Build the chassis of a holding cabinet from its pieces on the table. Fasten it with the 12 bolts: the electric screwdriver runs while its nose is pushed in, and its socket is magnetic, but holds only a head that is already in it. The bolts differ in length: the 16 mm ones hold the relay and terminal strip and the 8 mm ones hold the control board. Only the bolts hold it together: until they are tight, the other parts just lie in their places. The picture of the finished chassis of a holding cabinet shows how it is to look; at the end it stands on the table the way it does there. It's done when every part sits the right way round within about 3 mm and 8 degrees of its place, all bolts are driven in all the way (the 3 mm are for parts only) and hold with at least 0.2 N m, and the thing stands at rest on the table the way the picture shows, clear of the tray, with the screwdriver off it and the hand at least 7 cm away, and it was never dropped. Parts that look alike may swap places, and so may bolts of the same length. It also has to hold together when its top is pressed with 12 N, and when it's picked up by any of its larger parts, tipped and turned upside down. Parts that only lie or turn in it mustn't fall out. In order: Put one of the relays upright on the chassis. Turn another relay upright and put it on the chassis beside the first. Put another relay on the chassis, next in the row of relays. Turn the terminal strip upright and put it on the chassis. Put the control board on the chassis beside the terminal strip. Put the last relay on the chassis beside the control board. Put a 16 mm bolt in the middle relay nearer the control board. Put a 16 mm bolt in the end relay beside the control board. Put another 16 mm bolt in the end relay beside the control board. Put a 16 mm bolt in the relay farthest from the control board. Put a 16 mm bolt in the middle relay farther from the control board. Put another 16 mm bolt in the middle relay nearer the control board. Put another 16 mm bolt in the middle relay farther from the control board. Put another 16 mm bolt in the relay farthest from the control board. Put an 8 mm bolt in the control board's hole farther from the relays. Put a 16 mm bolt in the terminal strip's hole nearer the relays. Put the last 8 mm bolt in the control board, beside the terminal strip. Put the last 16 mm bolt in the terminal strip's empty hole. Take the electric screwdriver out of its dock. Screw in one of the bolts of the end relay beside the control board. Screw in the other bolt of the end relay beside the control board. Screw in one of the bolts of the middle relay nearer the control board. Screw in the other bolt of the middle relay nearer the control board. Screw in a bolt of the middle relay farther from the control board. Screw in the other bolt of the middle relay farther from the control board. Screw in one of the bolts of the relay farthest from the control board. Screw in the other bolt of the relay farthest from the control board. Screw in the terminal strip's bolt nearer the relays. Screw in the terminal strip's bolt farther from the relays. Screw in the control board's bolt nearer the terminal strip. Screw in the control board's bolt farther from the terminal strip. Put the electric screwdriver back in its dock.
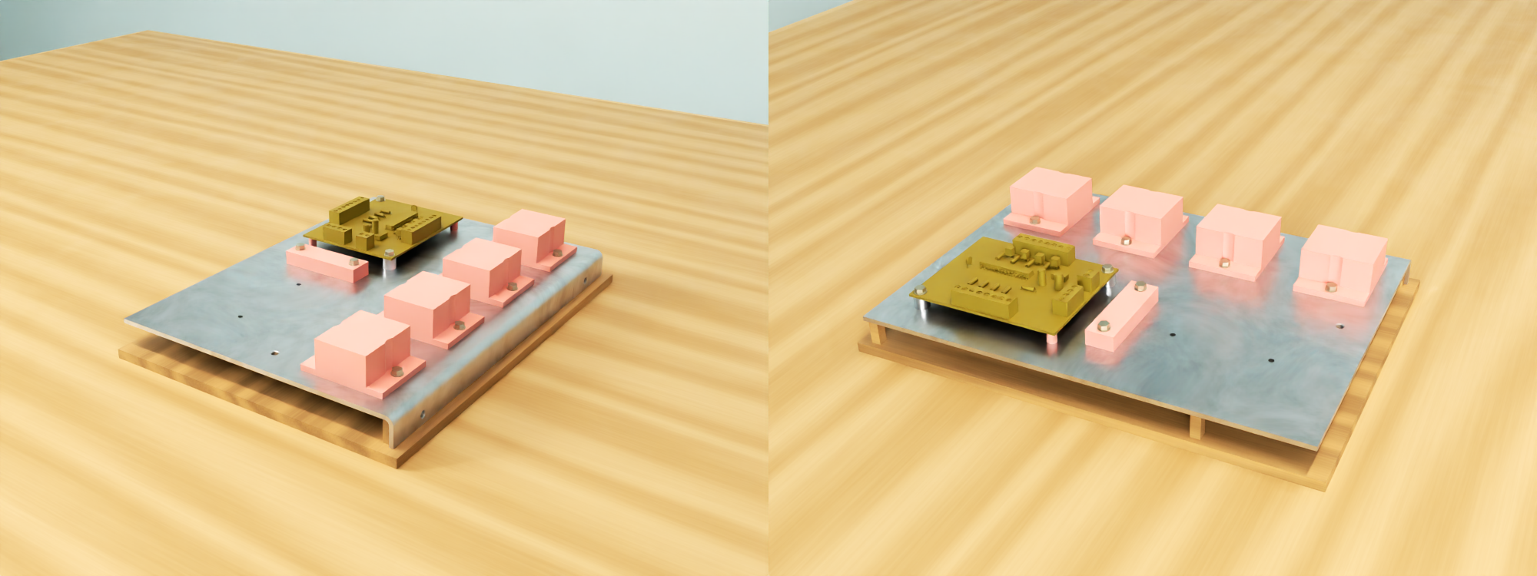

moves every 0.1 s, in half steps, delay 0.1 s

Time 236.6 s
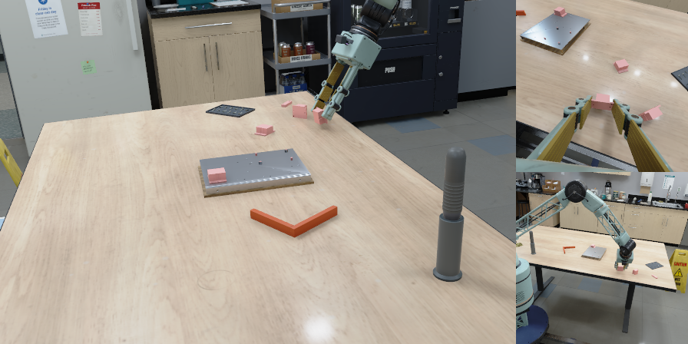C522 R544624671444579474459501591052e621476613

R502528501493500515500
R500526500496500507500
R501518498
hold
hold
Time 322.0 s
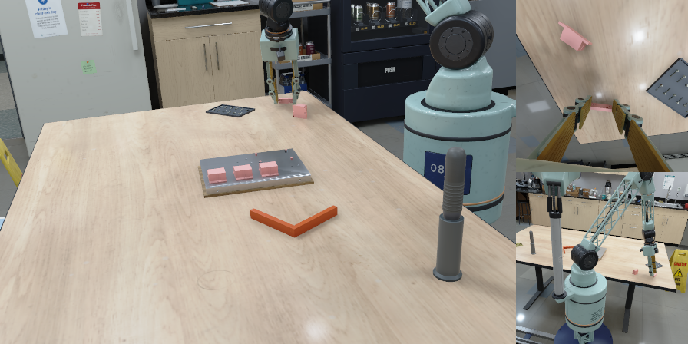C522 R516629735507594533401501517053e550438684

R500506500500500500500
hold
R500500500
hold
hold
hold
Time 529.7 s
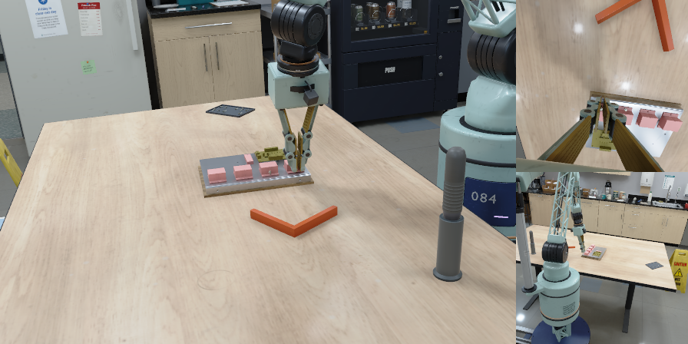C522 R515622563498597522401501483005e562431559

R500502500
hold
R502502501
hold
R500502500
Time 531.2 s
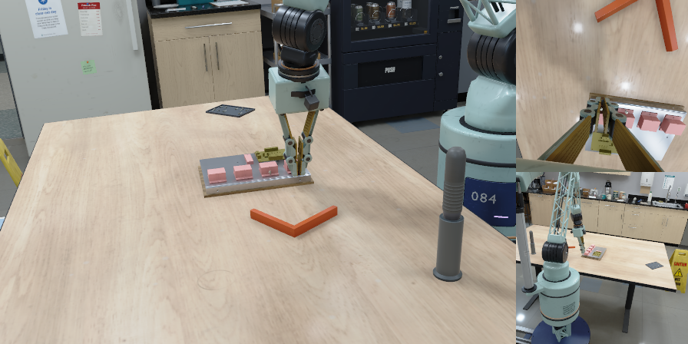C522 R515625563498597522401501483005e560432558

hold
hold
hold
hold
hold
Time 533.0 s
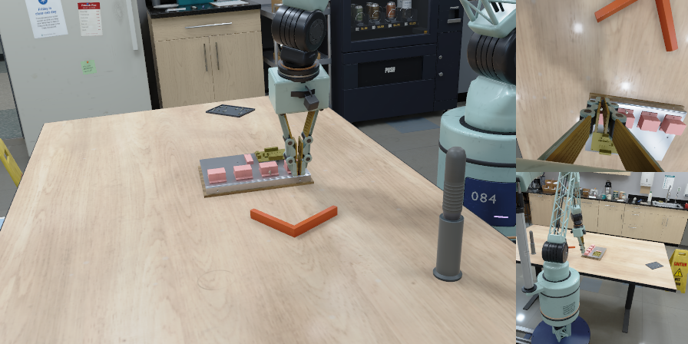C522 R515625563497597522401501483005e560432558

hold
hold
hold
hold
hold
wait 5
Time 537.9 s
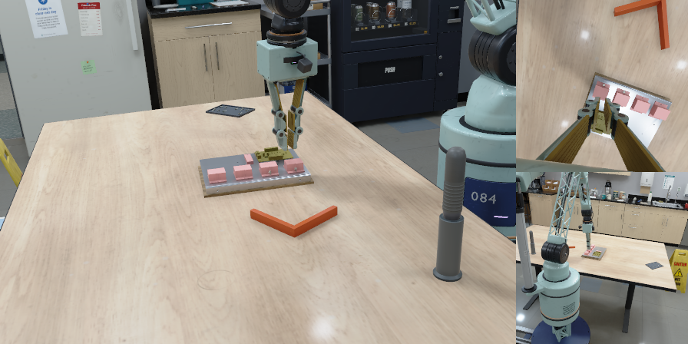C522 R510613577498600508408501462012e569425577

R474490567487474494500
R475490574486470491500
R472490582486468489500
R471492583487466487500
R471492583487466487500
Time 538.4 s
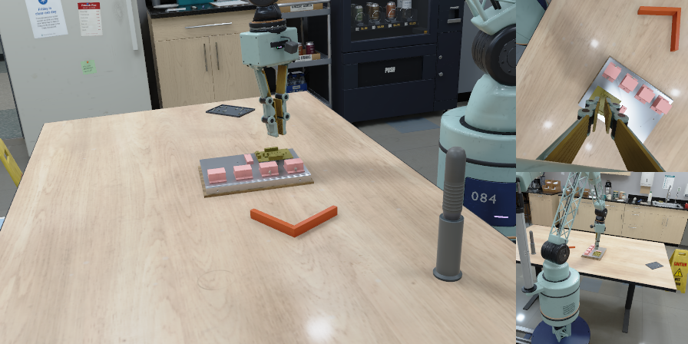C522 R503610598506600494422500437012e563428597

R471494583488466485500
R470496585489466484500
R469498582492466483500
R469500582492466483500
R469500582492466483500
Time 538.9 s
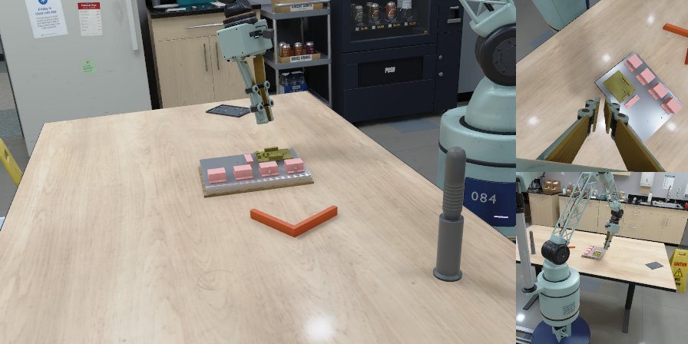C522 R496608619522597486444500417012e550439612

R471502583493466481500
R470502581496466481500
R469504580497466479500
R470504581498464480500
R470506581499464478500
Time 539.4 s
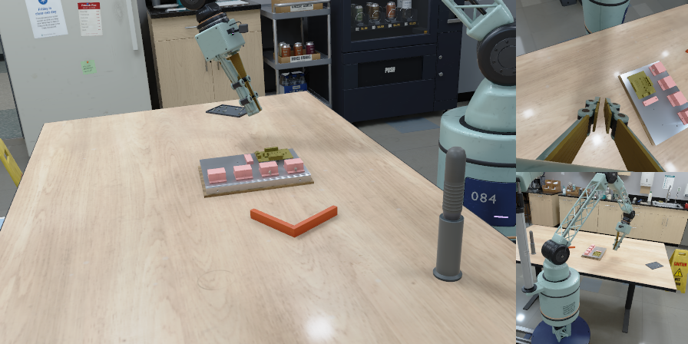C522 R489608637539591487468500405012e538451621

R472508582501464479500
R470510581502464478503
R471510579504464479503
R470512578505464477503
R471512579507464478503
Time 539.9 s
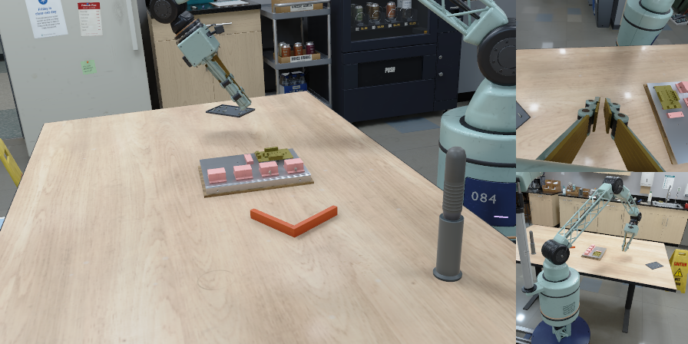C522 R481609660558582500501499400016e520473629

R471514579507464478496
R472514577508462479500
R472516577511462479500
R472516577513462480500
R471518579513460480500
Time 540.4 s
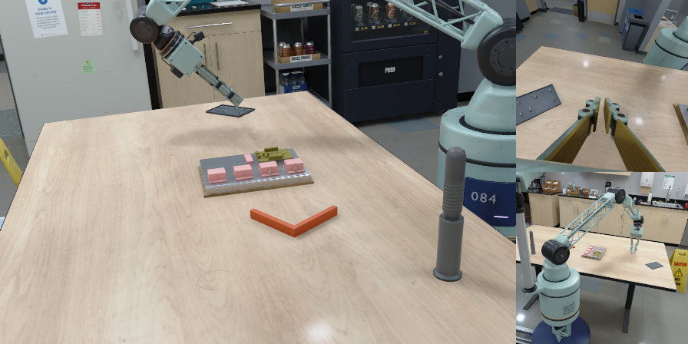C522 R475612678568572518527499404011e510488631

R472518577515460481500
R471520576516460482500
R471520576518460483500
R471522576518460483500
R473520576518460483500
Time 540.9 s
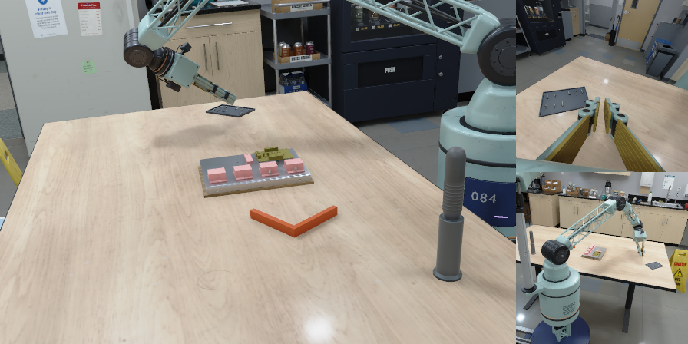C522 R468616698569558544554499416011e502503631

R473520576519460486500
R472520574520460487500
R473522573519460488500
R475528562518466490500
R480532547515472495500
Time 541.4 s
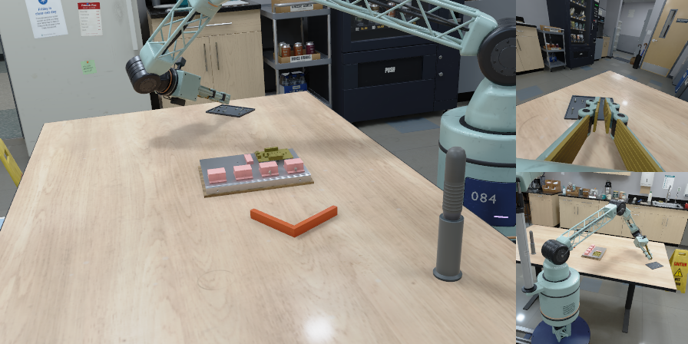C522 R462622719557540571578499438011e498514632

R485534524509482496500
R493522507
R496514500502494501500
hold
hold
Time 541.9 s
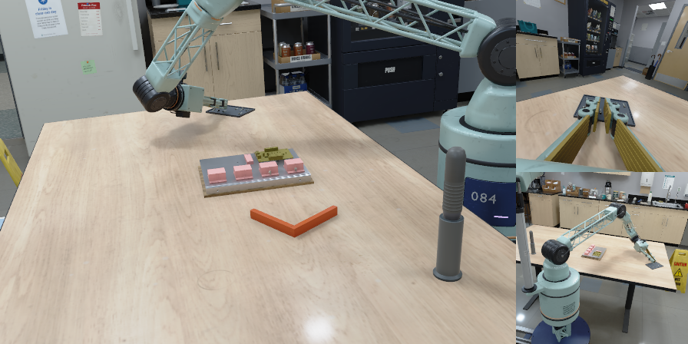C522 R460628724551535578584500445011e496518632

hold
hold
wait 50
R500504500
R500510500502500501500
R502512501
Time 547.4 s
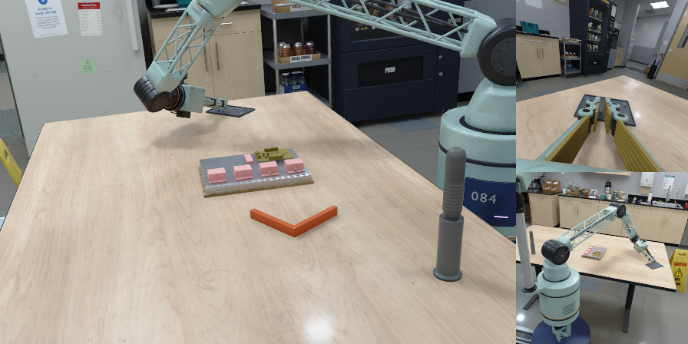C522 R460629724550535579584501446011e496518632

R502512501
R502508501
R500508500
hold
hold
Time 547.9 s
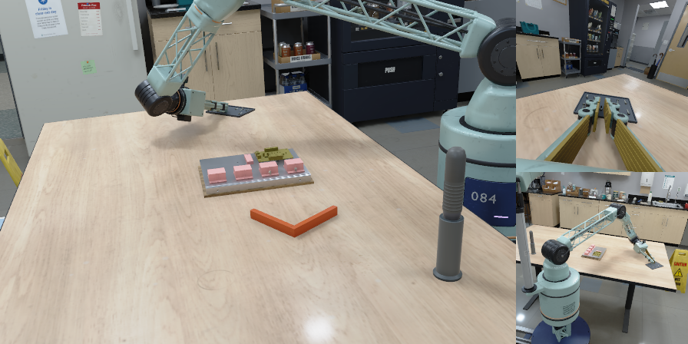C522 R460631724550535579584501446011e496519632

R500500500500498500489
hold
hold
hold
hold
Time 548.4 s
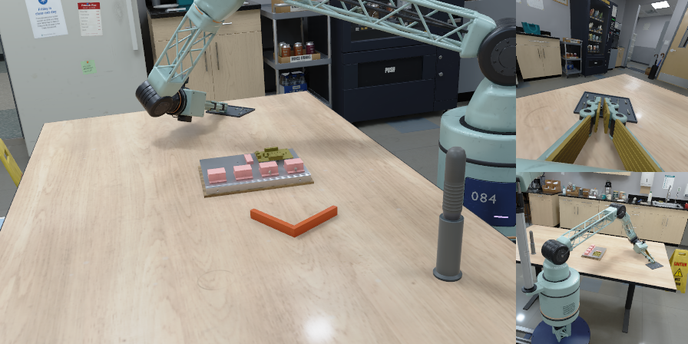C522 R460631724550535580585501447006e496519632

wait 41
R500496500
R500488500
R500476493497500501500
R500466474493498503500
R501460451489494507500
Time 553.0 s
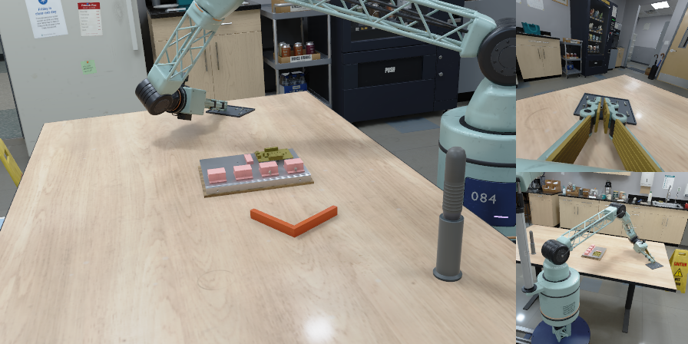C522 R460629724550535580585501447006e497517631

R503462424481490512500
R505466406475490513500
R508468398473490513500
R506470397470490514500
R506470397468490513500
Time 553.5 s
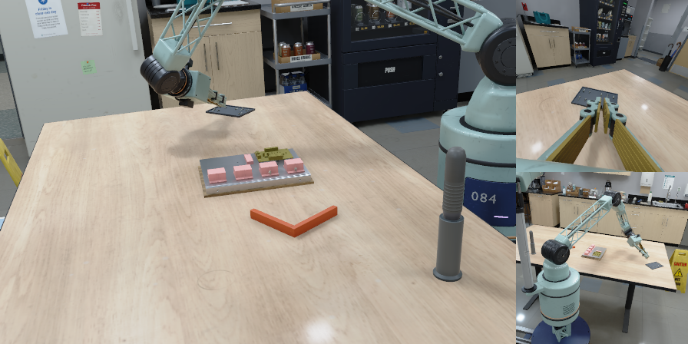C522 R462620702536551578590502457006e507486616

R503472398468490510500
R504474401468490510500
R504476401468490510500
R505478399468490510500
R504482396467488507500
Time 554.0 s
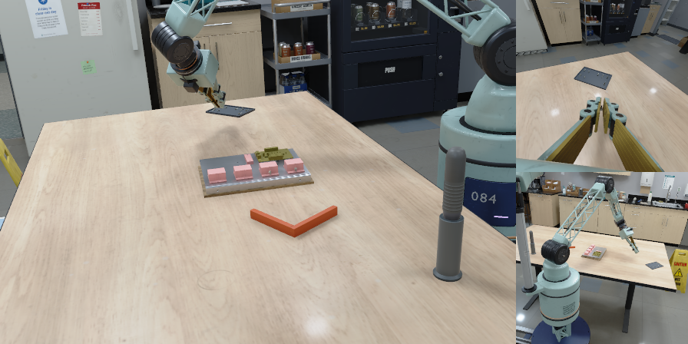C522 R463613679522569569594502467006e519467607

R504482396467488507500
R503484398467488507500
R503488398465488506500
R502490400466486505500
R502490400466486505500
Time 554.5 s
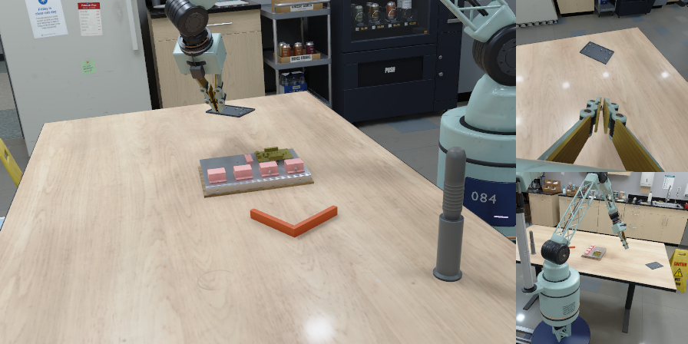C522 R464609652509585552598502479006e533450598

R500492398466488505500
R500494398466488502500
R502498400466486502500
R502500400464486501500
R499502400464486501500
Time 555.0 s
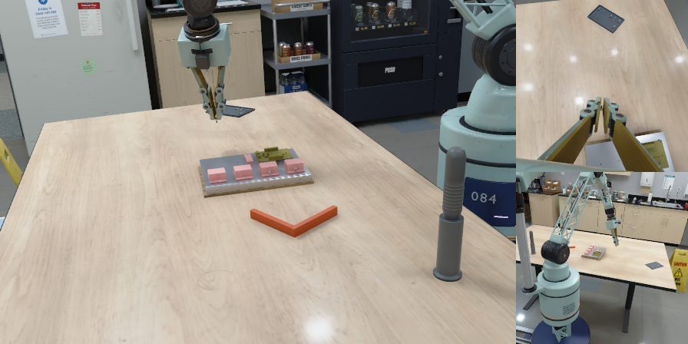C522 R465607627501595531600502491006e543441593

R499506400465486499500
R500510398465486499500
R500510398465486499500
R500510398465484499500
R499510400465484499500
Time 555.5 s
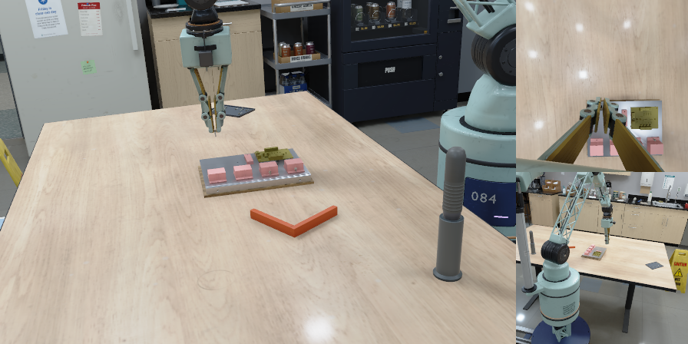C522 R466609601499600506600501503006e546439590

R498514402466486497500
R499520405467486496500
R498530418470488495500
R497544448478494498500
R498550477
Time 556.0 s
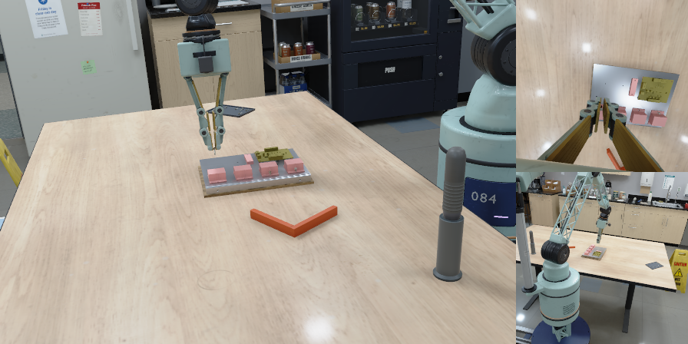C522 R466614576503598482599500516006e540444588

R499542494
R498526499
R500512500499498502500
hold
hold
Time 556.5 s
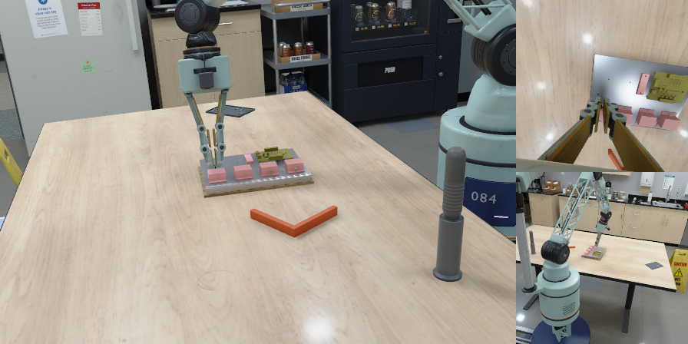C522 R466622574503597478599501516006e536447589

hold
hold
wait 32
R498504499
R499506497
R499508497
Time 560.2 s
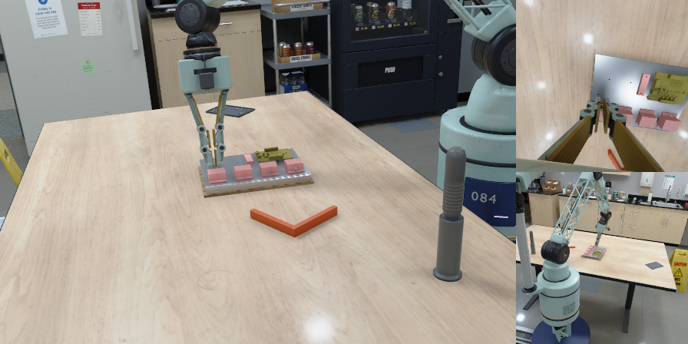C522 R466622574503597478599501517006e536447589

R501504498
R500504500
hold
R500502500
hold
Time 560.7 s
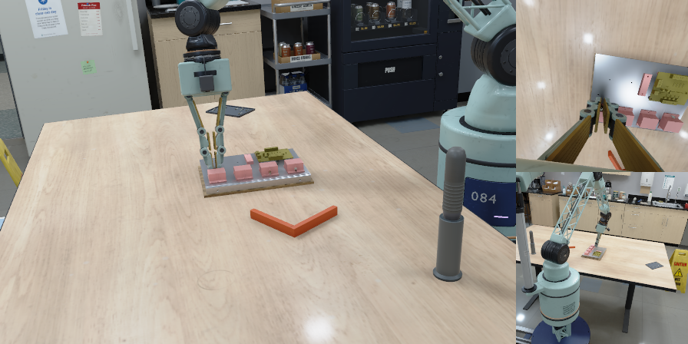C522 R466623574503597478599501517006e535448589

hold
R500502500
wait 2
R500504500
R500508500
R500510500
R500508500
